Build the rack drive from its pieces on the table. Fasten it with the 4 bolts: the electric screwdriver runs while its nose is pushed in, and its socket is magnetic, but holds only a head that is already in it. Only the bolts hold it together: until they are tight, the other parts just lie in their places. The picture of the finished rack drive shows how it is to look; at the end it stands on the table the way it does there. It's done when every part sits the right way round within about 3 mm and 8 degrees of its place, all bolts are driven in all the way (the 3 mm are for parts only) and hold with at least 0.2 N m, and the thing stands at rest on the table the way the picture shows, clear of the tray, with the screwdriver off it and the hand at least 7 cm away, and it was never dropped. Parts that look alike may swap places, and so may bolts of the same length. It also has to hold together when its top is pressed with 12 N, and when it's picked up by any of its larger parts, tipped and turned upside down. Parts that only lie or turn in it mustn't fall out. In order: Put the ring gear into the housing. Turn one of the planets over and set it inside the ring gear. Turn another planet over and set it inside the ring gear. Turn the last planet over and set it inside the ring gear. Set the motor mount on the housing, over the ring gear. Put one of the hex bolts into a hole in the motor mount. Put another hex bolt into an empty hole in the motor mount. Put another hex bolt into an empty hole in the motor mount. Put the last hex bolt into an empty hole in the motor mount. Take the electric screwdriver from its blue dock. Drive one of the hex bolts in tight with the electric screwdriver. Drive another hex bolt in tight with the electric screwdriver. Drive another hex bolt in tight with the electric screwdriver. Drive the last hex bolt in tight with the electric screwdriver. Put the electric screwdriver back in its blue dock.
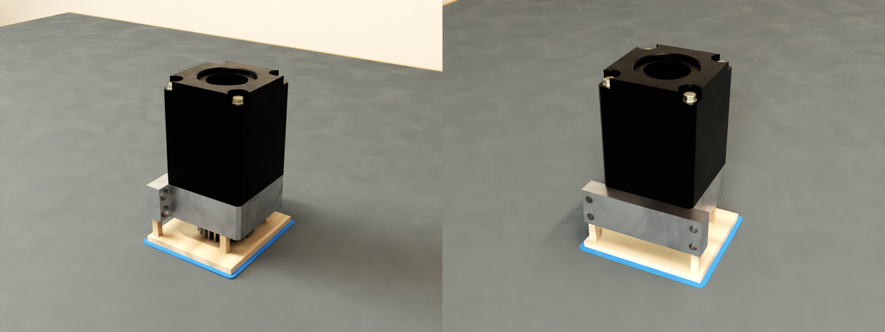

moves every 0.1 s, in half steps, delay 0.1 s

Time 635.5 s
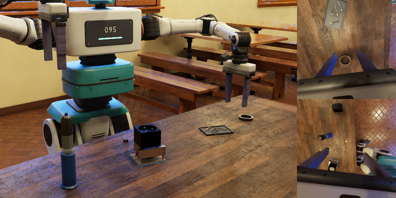C517 R431561528500600500452500588128e365528536 L598625637500600500429500571072e570549705

L552548527500476497500
L531540516500486497500
L514530505500494497500
L504516501
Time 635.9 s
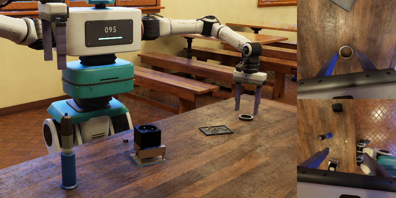C517 R432561528500600500452500588128e365528536 L607635642500600500419500559072e571549704

hold
hold
hold
hold
